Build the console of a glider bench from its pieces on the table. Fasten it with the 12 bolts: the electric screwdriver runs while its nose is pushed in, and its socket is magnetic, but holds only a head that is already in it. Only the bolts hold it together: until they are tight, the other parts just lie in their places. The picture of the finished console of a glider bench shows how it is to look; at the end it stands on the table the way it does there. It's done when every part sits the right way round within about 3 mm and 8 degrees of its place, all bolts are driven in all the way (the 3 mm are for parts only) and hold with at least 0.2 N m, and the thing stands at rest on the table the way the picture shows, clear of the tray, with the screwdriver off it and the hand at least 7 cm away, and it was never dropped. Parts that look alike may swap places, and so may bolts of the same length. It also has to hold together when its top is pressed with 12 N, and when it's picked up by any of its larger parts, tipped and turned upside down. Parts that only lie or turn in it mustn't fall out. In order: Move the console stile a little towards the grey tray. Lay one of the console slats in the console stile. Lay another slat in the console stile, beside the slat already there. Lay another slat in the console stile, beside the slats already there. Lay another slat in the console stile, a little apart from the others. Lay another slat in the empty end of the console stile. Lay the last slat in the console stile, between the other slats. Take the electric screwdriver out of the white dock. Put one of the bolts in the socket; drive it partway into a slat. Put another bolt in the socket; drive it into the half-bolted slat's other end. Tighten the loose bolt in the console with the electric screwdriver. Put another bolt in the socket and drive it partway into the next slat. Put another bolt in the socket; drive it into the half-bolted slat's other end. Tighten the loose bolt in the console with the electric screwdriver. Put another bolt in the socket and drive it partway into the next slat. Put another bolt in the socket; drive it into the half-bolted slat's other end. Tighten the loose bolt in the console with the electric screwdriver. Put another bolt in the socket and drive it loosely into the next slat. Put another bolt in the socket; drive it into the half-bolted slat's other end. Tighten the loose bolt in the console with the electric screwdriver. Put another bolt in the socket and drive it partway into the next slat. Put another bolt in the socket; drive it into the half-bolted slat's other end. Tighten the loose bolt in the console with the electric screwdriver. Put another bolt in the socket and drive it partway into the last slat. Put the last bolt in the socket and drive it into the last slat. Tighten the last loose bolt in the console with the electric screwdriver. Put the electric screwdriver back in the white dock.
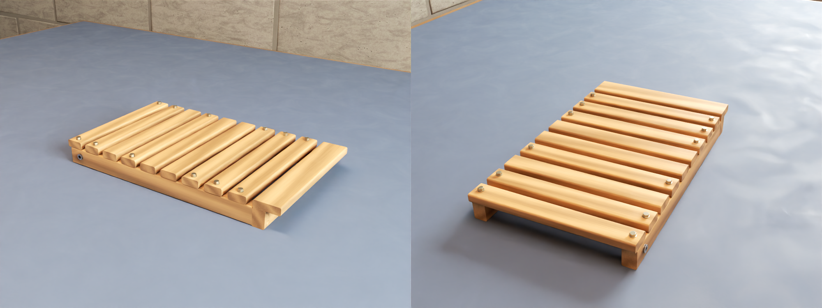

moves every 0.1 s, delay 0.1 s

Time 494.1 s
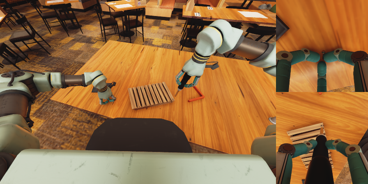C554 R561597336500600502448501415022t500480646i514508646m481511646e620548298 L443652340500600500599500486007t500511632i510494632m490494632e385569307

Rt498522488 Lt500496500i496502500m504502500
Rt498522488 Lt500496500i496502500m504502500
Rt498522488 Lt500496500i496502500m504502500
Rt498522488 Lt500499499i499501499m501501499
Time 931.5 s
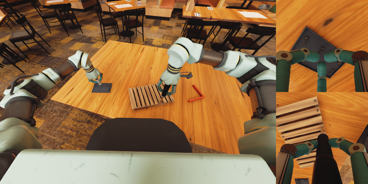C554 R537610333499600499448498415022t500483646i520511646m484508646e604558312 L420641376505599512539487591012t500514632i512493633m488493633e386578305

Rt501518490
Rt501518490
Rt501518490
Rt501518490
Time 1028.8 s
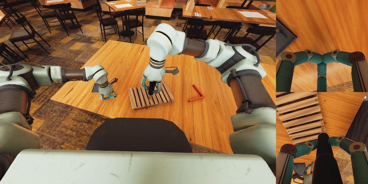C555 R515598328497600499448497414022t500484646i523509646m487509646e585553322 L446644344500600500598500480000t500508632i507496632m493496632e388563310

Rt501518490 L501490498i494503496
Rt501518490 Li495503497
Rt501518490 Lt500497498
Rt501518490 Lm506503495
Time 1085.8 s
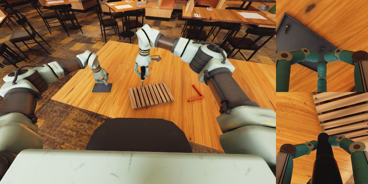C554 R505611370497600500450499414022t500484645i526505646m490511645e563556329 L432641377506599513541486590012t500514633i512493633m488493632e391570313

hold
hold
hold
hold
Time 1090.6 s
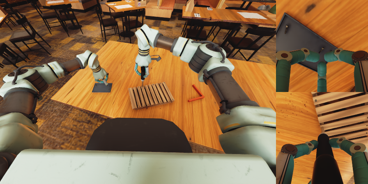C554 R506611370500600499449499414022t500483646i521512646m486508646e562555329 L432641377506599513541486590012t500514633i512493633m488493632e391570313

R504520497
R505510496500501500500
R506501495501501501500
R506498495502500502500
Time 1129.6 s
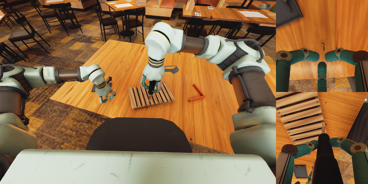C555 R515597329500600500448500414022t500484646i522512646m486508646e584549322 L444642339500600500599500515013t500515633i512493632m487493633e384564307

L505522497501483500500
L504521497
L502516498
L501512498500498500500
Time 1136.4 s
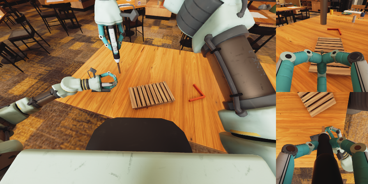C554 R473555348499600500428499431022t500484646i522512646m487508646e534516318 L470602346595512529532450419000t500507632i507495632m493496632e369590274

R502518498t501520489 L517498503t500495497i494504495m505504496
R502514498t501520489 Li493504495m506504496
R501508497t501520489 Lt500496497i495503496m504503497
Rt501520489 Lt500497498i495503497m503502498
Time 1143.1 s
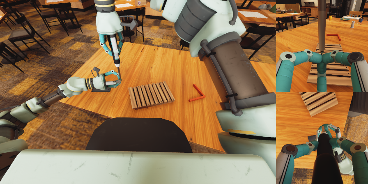C554 R472561348499600499434499425022t500484646i522512646m487508646e535520320 L473601346595510529530450419000t500507633i507496633m494496632e371592276

Rt501520489
Rt501519489
Rt501519489
Rt501519489
Rt501519489
Rt501519489
Rt501519489
Rt501519489
Rt501519489 L501498499
Rt501519489
Rt501519489
Rt501519489
Rt501519489 L501498499
Rt501519489 L501497499
Rt501519489
Rt501519489 L500497498
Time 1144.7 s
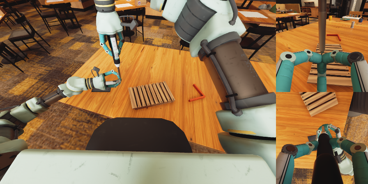C554 R472561348499600499434499425022t500484646i522512646m486508646e535520320 L473600347595510529530450419000t500507633i507496633m494496632e371592276

Rt501519489 L501497498
Rt501519489 L501496499
Rt501519489 L502495499
Rt501519489 L501495500
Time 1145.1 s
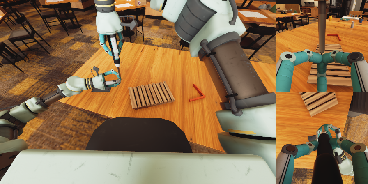C554 R472561348499600500434499425022t500484646i522512646m486508646e535520320 L473599347595510529530450419000t500507633i507496633m494496632e370591277

Rt501519489m525489483 L501495499
Rt501520489
Rt501519489
Rt501519489 L502497499m504503497
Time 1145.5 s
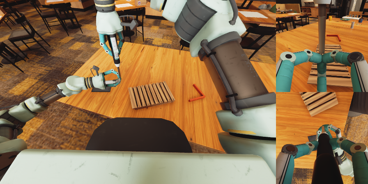C554 R472561348499600500434499425022t500484646i522512646m486508646e535520320 L473599347595510529530450419000t500507633i507496633m493496632e370591277

Rt501519489
Rt501519489 Lt500496497i495503496
Rt501519489 Lt500495497i494504495m505504496
Rt501519489 Li493504495m506504496
Rt501519489 Lt500494496i493505494m507504495
Rt501519489
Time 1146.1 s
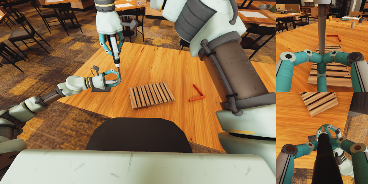C554 R472561348499600500434499425022t500484646i522512646m487508646e535520320 L473599347595510529530450419000t500506633i507495633m493495632e370591277

Rt501519489i473484483
Rt501519489
Rt501519489
Rt501520489 Li492505494
Rt501520489
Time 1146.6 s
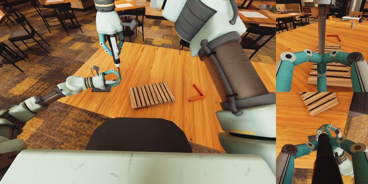C554 R472561348499600500434499425022t500484646i522512646m487508646e535520320 L473599347595510529530450419000t500506633i507495633m493495632e370591277

Rt501520489 Lt500495497i493504495m506504496
Rt501519489 L501499499t500496497i494504496m505504496
Rt501519489 L501500499t500497498i495503497m504503497
Rt501520489 L501501499i496503497m503503498
Rt501520489 L501502499m503502498
Rt501520489 L500505499t500498498m502502498
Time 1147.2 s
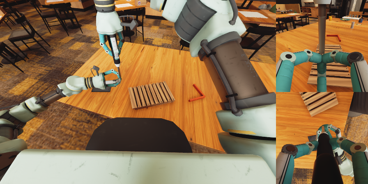C554 R472561348499600500434499425022t500484646i522512646m487508646e535520320 L473599347595510529530450419000t500506633i507495633m493496632e370591277

Rt501519489i472485483 L500507499i497502498
Rt501519489 L500508499t500498499
Rt501519489 L501507499m502501499
Rt501519489 L501505499
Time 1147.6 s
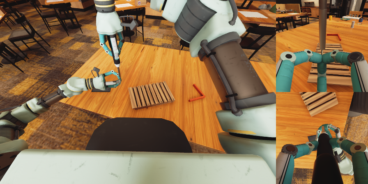C554 R472561348499600500434499425022t500484646i522512646m487508646e536520320 L473602347595510529530450419000t500507633i507496633m493496632e371593276

Rt501519489
Rt501519489
Rt501519489
Rt501519489 Li498501498
Rt501519489
Rt501519489
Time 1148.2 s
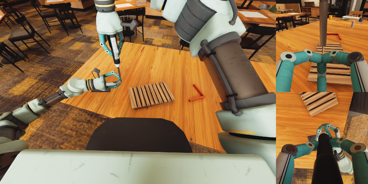C554 R472561348499600499434499425022t500484646i522512646m487508646e535520320 L473603347595510529530450419000t500507633i507496633m493495632e371594276

Rt501519489
Rt501519489
Rt501519489
Rt501519489
Rt501519489
Rt501519489
Rt501519489
Rt501519489
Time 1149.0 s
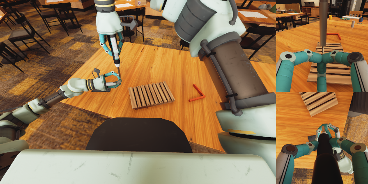C554 R472561348499600499434499425022t500484646i522512646m487508646e535520320 L473603347595510529530450419000t500507633i507496633m493495632e371594276

Rt501519489
Rt501519489
Rt501519489
Rt501519489
Rt501519489
Rt501519489
Rt501519489
Rt501519489
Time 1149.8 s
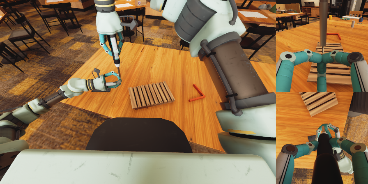C554 R472561348499600499434499425022t500484646i522512646m487508646e535520320 L473603347595510529530450419000t500507633i507496633m493495633e371594276

Rt501519489
Rt501519489
Rt501519489
Rt501519489
Rt501519489
Rt501519489
Rt501519489
Rt501519489
Rt501519489
Rt501519489
Rt501519489i473484483
Rt501519489
Rt501519489
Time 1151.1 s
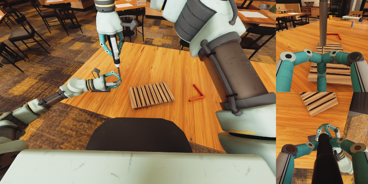C554 R472561348499600499434499425022t500484646i522512646m487508646e535520320 L473603347595510529530450419000t500507633i507496633m493495632e371594276

Rt501519489
Rt501519489
Rt501519489
Rt501519489
Rt501519489
Rt501519489
Rt501519489
Rt501519489
Rt501519489
Rt501519489
Rt501519489i472485483
Rt501519489
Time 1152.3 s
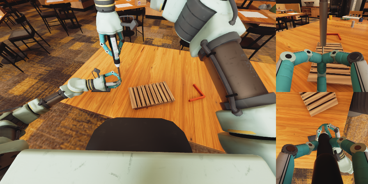C554 R472561348499600499434499425022t500484646i522512646m487508646e535520320 L473603347595510529530450419000t500507633i507496633m493495632e371594276

Rt501519489
Rt501519490
Rt501519490
Rt501519490
Rt501519489
Rt501519489
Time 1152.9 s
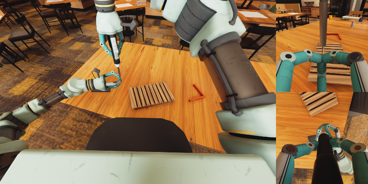C554 R472561348499600499434499425022t500485646i522512646m487508646e535520320 L473603347595510529530450419000t500507633i507496633m493495632e371594276

Rt501519489
Rt501519490
Rt501519490
Rt501519489
Rt501519489
Rt501519489
Rt501519490
Rt501519490
Rt501519490
Rt501519489
Rt501519489
Rt501519489
Rt501519490
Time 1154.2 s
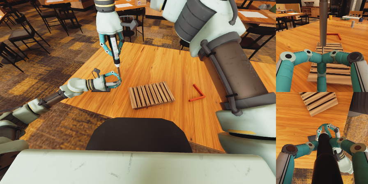C554 R472561348499600499434499425022t500485646i522512646m487508646e535520320 L473603347595510529530450419000t500507633i507496633m493495633e371594276

Rt501519490
Rt501519490
Rt501519489
Rt501519489
Rt501519489
Rt501519490
Rt501519490i473484483
Rt501519489
Rt501519489
Rt501519489
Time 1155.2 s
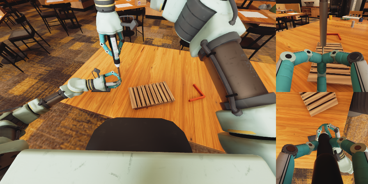C554 R472561348499600499434499425022t500484646i522512646m487508646e535520320 L473603347595510529530450419000t500507633i507496633m493495633e371594276

Rt501519489
Rt501519489
Rt501519489
Rt501519489
Rt501519489
Rt501519489
Rt501519490
Rt501519490
Rt501519489
Rt501519489
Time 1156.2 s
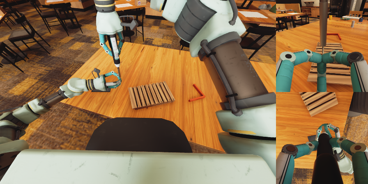C554 R472561348499600499434499425022t500484646i522512646m487508646e535520320 L473603347595510529530450419000t500507633i507496633m493495632e371594276

Rt501519489
Rt501519490
Rt501519490
Rt501519489
Rt501519489i472485483
Rt501519490
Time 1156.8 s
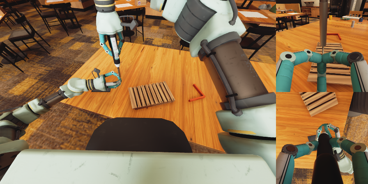C554 R472561348499600499434499425022t500484646i522512646m487508646e535520320 L473603347595510529530450419000t500507633i507496633m493495633e371594276

Rt501519490
Rt501519490
Rt501519490
Rt501519490
Rt501519490
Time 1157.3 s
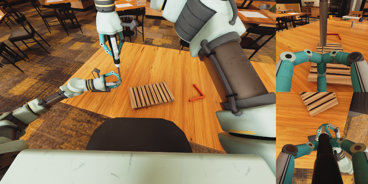C554 R472561348499600499434499425022t500485646i522513646m487508646e535520320 L473603347595510529530450419000t500507633i507496633m493495632e371594276

Rt501519490
Rt501519490
Rt501519490
Rt501519490
Rt501519490
R502498498t501519490 L500499498
R509497493500499500500t501519490 L491503496t500500499i499501499m500501499
R518498488500498500500t501519490 L480508495500500502500t500504500i502499500m497499500
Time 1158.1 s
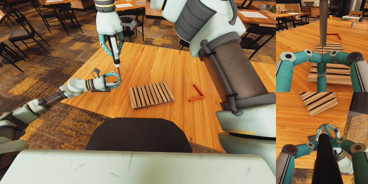C555 R473561347499600500434499425022t500485646i522513646m487508646e536520320 L472603346595510529530450419000t500507633i507496633m493495632e371594275

R528503483500496500500t501519490i473484483 L473512498496497510500t500507500i504498500m495498500
R534509481500495500500t501519490 L473515503492494520500i505497500
R537514480500495500500t501519490 L475515508488491527500i503498500
R537516481500495500500t501519489 L477516512486490531500
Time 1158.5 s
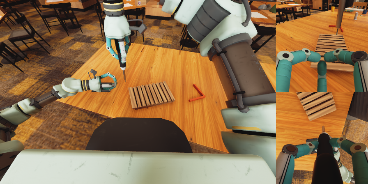C554 R484564341499600500438499421022t500485646i522512646m487508646e549522323 L462610348589533533546451426011t500513633i512493632m489494632e366583275

R536516481500495500500t501519489 L477517515485489532500
R534516481500495500500t501519490m525489484 L478517517485488533500
R537518478500495500500t501519490 L479519518483485531500
R542523475500494499500t501519490e542525501 L481519519481480529500
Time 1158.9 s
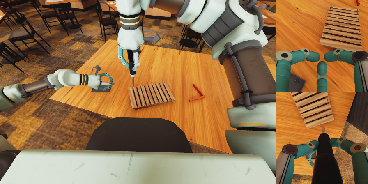C554 R494570336499600501442500418022t500485646i522512646m487508646e562528324 L455617353569564534568459439011t500514633i512493633m488493633e365568283

R542528474500494499500t501519490 L482518517478472522500
R537532475500494499500t501519490 L484516514476465514500
R525535482t501519490 L486515511475459508500
R513538488t501519490 L487516510475457506500
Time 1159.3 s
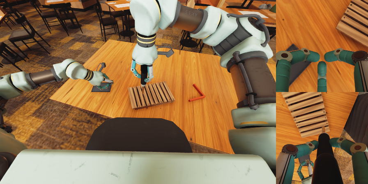C554 R506582328499600501448501415022t500485646i522512646m487508646e574538324 L448624358540586533592463486011t500514633i512493633m488493633e370565292

R505540493t501519490 L488516510475456505500
R502540496t501519490 L489517512475456505500e527498531
R502536497t501519490 L490516512475455505500
R502531497t501519490 L491515512475456505500
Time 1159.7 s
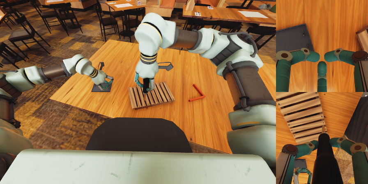C555 R507595327500600501448500415022t500485646i522512646m487508646e576548324 L444631362523595523588470536011t500514633i512493633m488493633e379565301

R502523498t501519490 L490515512475456505500
R502517498t501519490 L490516512475456504500
R501509498t501519490 L489516511475457504500
Rt501519490 L490516510477459504500
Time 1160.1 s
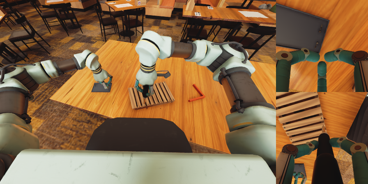C555 R507603326500600501448500415022t500485646i522512646m487508646e577553324 L439637366511599499554495584011t500514633i512493633m488493633e388566310

Rt501519490i472485483 L493512507482470503500
Rt501519490 L497506504490483502500
Rt501519490
Rt501519490 L500499499
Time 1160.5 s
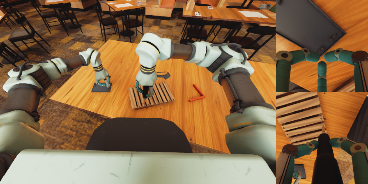C555 R507603326500600501448500415022t500485646i522513646m487508646e577553324 L437640367510599489535507593011t500514633i512493633m488493633e395567314

Rt501519490
Rt501519490
Rt501519490
Rt501519490
Rt501519489
Rt501519489
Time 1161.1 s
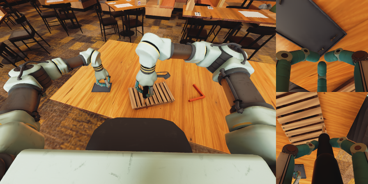C555 R507603326500600501448500415022t500485646i522513646m487508646e577553324 L437640367510599489535507593011t500514633i512493633m488493633e395567315

Rt501519490
Rt501519490
Rt501519490
Rt501519490
Rt501519490i473484483
Rt501519490
Rt501519489
Rt501519489
Rt501519489
Rt501519490
